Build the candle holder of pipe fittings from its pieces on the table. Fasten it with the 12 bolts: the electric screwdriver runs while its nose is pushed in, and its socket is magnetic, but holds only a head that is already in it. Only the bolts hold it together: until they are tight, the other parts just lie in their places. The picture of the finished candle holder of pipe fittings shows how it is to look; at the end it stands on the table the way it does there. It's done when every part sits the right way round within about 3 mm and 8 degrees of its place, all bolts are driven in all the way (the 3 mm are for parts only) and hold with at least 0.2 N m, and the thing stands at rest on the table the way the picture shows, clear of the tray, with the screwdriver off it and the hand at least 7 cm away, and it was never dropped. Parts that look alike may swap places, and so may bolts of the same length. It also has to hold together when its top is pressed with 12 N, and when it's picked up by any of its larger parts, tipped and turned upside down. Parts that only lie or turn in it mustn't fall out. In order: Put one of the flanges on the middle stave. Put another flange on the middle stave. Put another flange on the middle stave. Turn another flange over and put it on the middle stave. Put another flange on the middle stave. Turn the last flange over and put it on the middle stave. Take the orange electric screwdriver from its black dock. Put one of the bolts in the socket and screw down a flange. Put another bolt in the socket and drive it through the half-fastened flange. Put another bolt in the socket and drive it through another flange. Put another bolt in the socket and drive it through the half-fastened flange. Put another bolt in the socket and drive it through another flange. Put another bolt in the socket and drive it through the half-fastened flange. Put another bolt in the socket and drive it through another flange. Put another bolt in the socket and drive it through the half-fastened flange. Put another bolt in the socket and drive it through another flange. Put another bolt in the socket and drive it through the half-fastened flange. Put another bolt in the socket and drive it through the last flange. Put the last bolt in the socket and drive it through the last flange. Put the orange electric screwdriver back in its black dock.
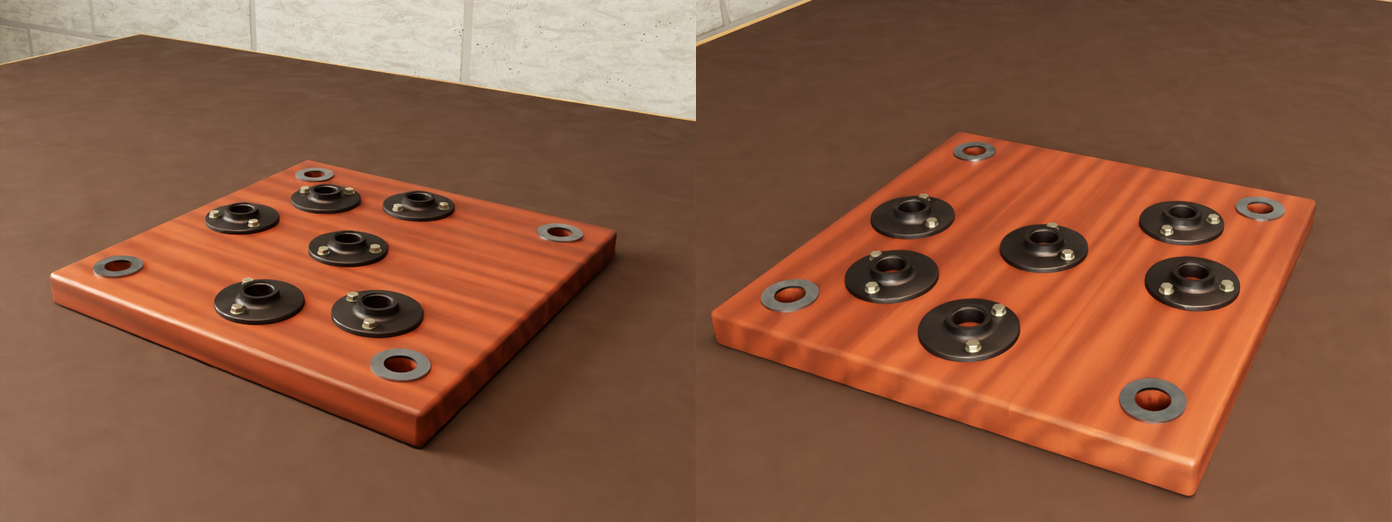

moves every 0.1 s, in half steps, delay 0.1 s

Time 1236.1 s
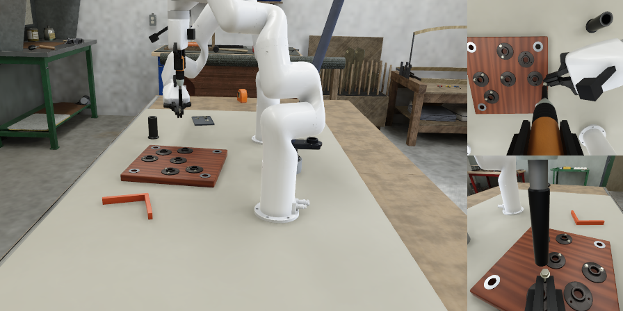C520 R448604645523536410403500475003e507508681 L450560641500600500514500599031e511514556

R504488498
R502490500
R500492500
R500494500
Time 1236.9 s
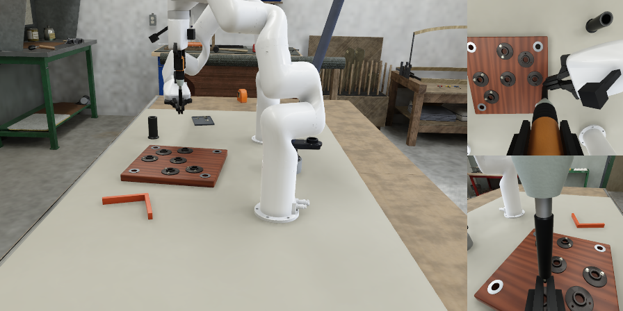C520 R449601644524535410403501475003e510507683 L450560641500600501514499599031e511514556

hold
hold
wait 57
R500500500500500500514
R500500500500500500505
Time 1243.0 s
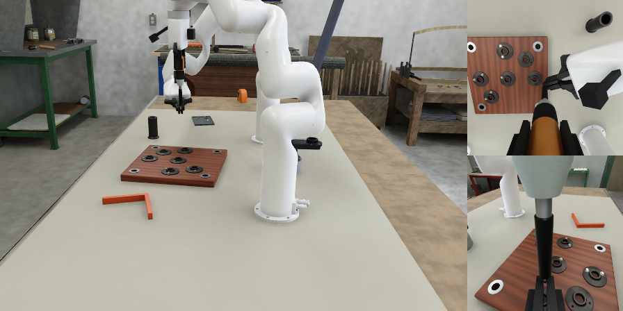C520 R449601644524535410403501475003e511507683 L450559641500600501514499599031e511514556

hold
hold
hold
hold
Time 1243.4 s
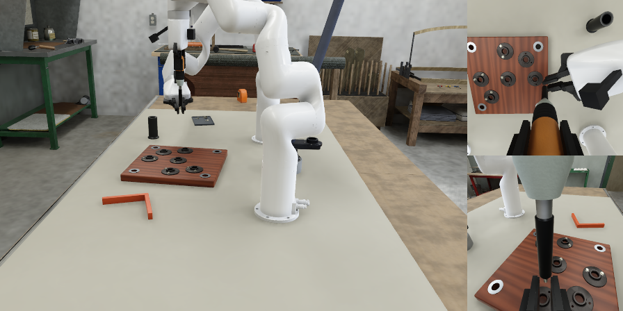C520 R449600644524535410403501475011e511507683 L450560641500600500514500599031e511514556

R499500506
R496500519
R489502540500498502500 L500494498
R480506563502494504500 L501486492
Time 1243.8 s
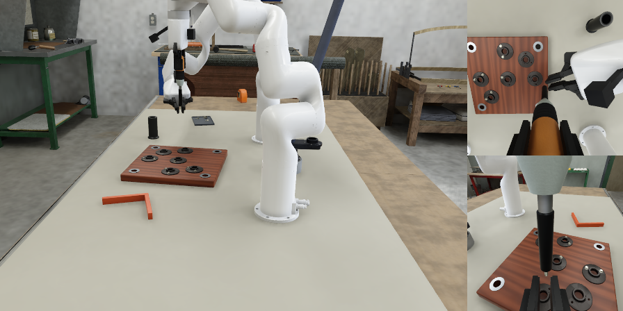C520 R448601647524536410403501475011e510507683 L450560641500600500514500599031e511514556

R472510580507490509507 L503492477500498500500
R470514582512484519500 L509516457
R470516582517478524500 L513544440
R470518580519476524500 L515554430
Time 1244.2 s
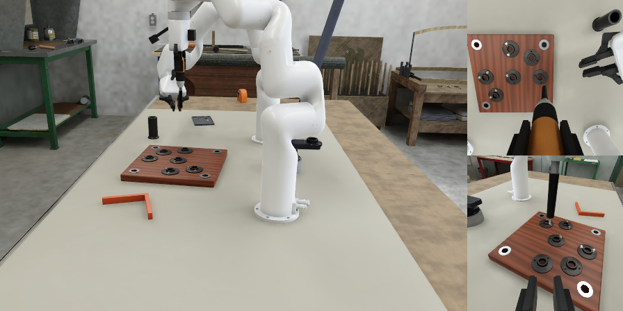C520 R443603664528545415406493466018e502510683 L451561634500600500513500599031e513511551

R468520581519478524500 L517558423
R469520578519478524500 L517558423
R470518580519476524500 L517560425
R474516580517476524500 L513558430
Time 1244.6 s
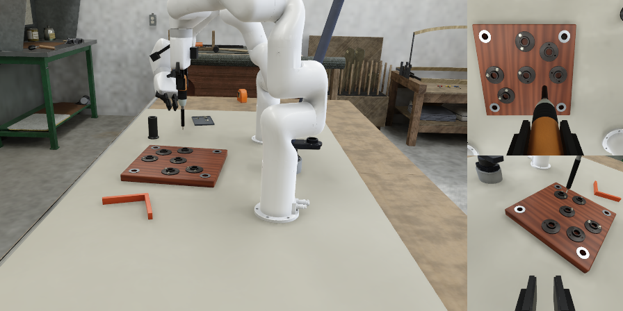C520 R436607682532562428416483448018e496514684 L455575618500600501513499599031e520505536

R478518579517478524500 L511556440
R484520579519478526500 L507552459
R491520574519478524500 L505544477
R499520575519478524500 L502542486
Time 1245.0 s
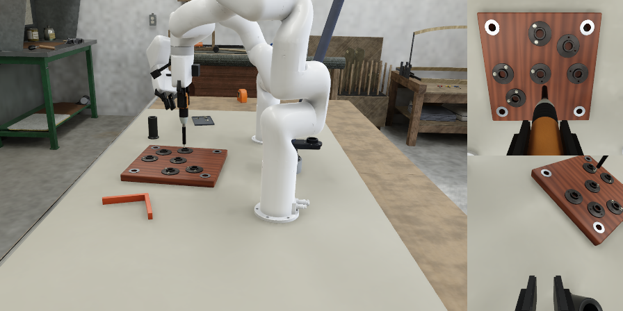C520 R432611700531576443431477432018e493516686 L457587606500600501513499599031e524503527

R505520576519478526500 L499536492
R511518571519478526500 L500530498
R519516568519478526500 L500518500
R525518567519478526500 L500508500
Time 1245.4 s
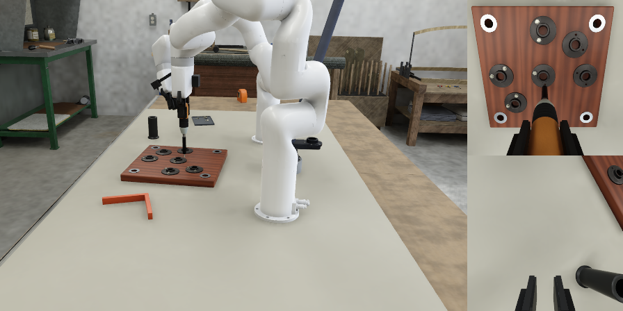C520 R433615716523588459448476418018e496514687 L457595605500600500513500599031e523503527

R532520564519478524500e542478501
R536518562519476524500
R542518563519478526500
R548516564519478526500
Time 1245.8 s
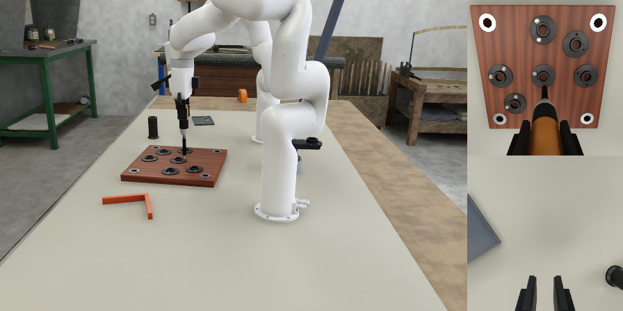C520 R441619731512596475467480408018e505509688 L457595605500600500513500599031e523503528

R554518562519478526500
R555518556519478526500
R560520557519478524500
R555518556519478524500
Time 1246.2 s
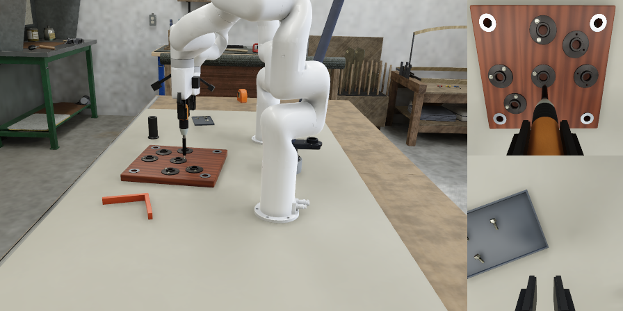C520 R453623745496599490487489401018e520505693 L457595605500600500513500599031e523503528

R549518552517480524500
R542522545515484520500
R532532530510488515500
R518544516507492509500
